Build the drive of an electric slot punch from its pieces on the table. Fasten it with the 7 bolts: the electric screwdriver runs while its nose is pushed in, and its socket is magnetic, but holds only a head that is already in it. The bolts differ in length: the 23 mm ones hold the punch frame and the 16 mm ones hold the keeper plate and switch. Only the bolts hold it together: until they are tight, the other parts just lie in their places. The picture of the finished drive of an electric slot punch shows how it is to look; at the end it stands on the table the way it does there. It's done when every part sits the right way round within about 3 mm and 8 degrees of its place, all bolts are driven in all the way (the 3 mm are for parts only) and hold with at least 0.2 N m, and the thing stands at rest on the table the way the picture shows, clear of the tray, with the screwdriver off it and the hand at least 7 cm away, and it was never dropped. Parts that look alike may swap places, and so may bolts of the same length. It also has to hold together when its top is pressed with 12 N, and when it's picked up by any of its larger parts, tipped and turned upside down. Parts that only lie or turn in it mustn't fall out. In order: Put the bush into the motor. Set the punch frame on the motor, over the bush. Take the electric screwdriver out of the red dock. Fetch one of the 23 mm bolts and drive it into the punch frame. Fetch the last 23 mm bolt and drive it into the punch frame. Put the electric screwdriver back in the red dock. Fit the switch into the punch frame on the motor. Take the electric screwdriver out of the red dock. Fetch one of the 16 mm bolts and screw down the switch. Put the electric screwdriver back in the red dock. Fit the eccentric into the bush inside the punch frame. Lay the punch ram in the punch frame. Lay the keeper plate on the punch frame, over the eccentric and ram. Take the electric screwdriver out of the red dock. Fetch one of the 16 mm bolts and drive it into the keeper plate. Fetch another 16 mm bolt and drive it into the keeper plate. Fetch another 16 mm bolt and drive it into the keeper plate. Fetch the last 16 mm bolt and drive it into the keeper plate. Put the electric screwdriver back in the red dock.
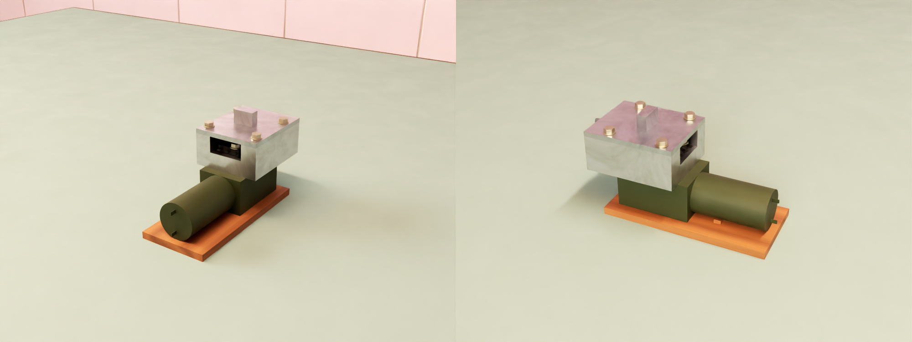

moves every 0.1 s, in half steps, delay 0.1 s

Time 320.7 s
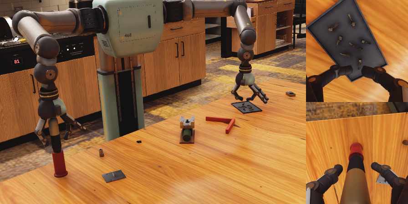C520 R406635553500600501576500565056t500463645i523602629m500536647r477600631e375544616 L601663703499600500409499540014t500517629i523398629m500485630r477398629e604557768

Rt500504500m500496500
Rt500508500m500492500
Rt500511500m500490500
Rt500512500m500488500
Rt500512500m500488500
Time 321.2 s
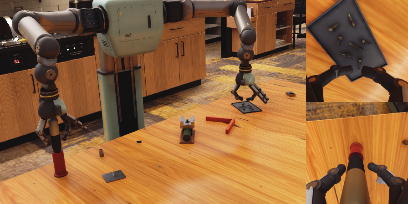C520 R406635553500600500576500565039t500470645i523602629m500527647r477602629e375544616 L601663703499600500408499540014t500517629i523398629m500485630r477398629e604557768

Rt500512500m500489500
R499498503t500505498i500499501m500493497r500499501
Rt500515493i500495504m500477489r500495504
Rt500524488i500494505m500463478r500494505
Rt500527487i500494505m500461477r500494505
